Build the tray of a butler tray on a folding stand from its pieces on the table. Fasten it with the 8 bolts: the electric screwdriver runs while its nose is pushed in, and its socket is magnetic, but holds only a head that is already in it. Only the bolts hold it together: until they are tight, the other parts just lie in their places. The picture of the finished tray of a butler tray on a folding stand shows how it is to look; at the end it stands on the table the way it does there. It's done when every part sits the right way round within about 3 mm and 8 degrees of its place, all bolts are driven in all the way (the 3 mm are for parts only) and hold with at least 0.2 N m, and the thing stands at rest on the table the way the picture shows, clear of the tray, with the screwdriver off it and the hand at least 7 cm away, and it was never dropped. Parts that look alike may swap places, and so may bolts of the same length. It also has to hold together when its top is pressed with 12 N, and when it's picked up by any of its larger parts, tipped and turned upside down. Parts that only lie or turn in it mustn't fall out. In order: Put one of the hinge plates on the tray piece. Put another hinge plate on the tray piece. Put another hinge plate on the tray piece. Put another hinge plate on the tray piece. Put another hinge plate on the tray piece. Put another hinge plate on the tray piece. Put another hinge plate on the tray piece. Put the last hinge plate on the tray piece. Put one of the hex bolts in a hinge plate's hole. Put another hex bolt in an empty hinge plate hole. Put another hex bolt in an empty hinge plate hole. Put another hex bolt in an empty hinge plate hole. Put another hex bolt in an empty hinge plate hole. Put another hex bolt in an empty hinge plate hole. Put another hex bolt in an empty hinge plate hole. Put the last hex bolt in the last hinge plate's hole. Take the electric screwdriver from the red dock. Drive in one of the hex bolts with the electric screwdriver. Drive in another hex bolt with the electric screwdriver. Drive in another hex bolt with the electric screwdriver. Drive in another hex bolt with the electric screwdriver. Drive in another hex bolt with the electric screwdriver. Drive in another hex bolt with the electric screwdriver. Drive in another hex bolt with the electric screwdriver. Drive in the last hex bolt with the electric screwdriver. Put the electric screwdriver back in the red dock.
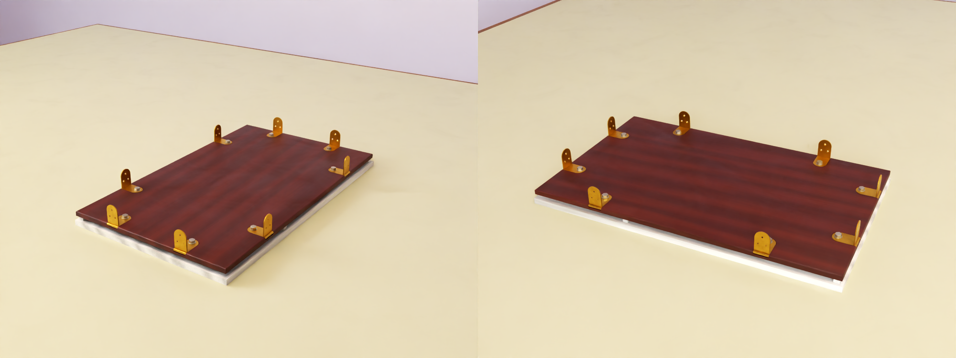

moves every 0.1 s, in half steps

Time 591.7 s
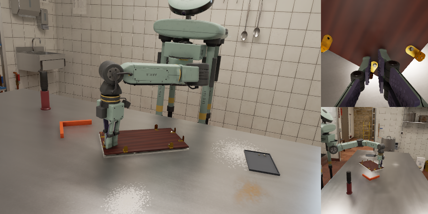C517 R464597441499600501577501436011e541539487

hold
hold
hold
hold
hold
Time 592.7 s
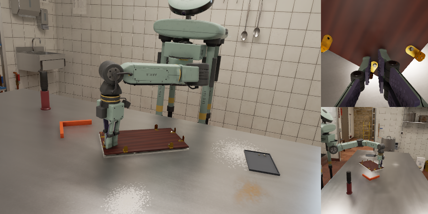C517 R464597441499600501577501436011e541539487

hold
hold
hold
hold
hold
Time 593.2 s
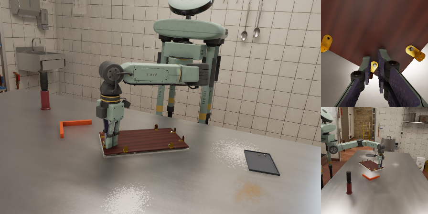C517 R464597441499600501577502436011e541539487

hold
hold
hold
hold
hold
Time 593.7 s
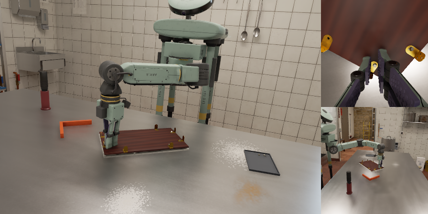C517 R464597441499600501577501436011e541539487

hold
hold
hold
hold
hold
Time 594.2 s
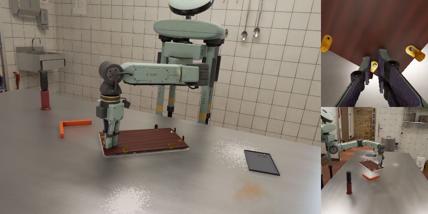C517 R464597441499600501577501436011e541539487

hold
hold
hold
hold
hold
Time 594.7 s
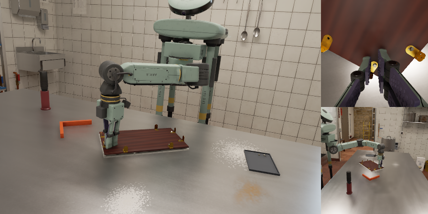C517 R464597441499600501577501436011e541539487

hold
hold
hold
hold
hold
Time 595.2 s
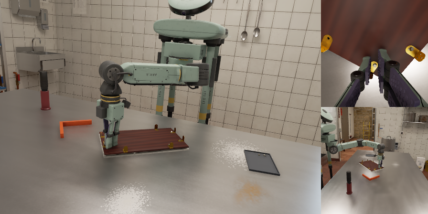C517 R464597441499600501577501436011e541539487

hold
hold
hold
hold
hold
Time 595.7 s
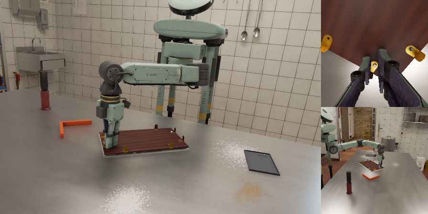C517 R464597441499600501577501436011e541539487

hold
hold
hold
hold
R500492500
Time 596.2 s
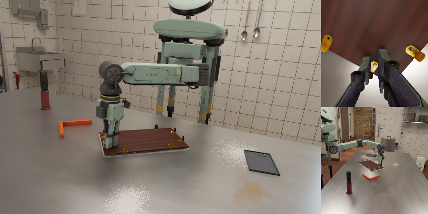C517 R464597441499600501577501436011e541539487

R500482500
R504464498500498500500
R508450499500494500500
R522452501500482500500
R537466505500470500500
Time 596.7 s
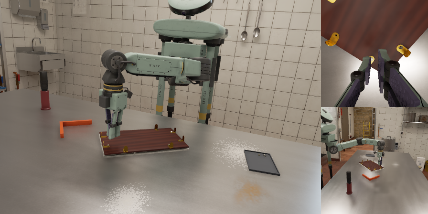C517 R467587441499600501583502444011e543534488

R550478504499464498500
R552486503499462498500
R554490502502462499500
R556490503502462499500
R559492504500462500500
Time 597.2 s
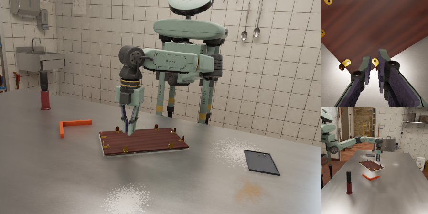C517 R481583442499600501597501475011e555530491

R559496504500462500500
R558498502502462499500
R558498503502460499500
R556498503502462499500
R558498502500462500500
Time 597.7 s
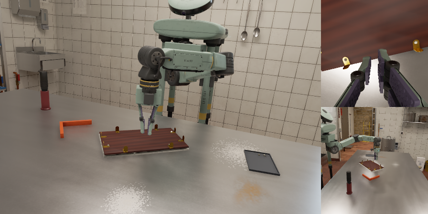C517 R496583443499600501599501510011e567528497

R557500501500462500500
R555502501500460500500
R555502501502462499500
R555500501502462499500
R556500503501462497500
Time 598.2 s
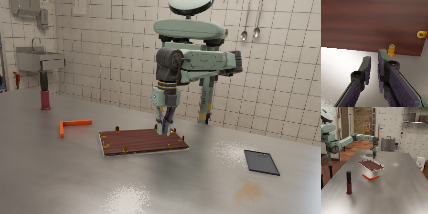C517 R511583443499600501590501544011e578526503

R558500502499460498500
R558500503500462500500
R557502501500462500500
R557502501502462499500
R555502501502462499500
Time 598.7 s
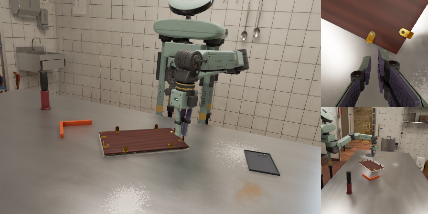C517 R527583443499600501569500573011e586525510

R556502503500462500500e530504524
R557500505500462500500e534516522
R558500507500462500500
R556500508499462498500
R555500506499462498500
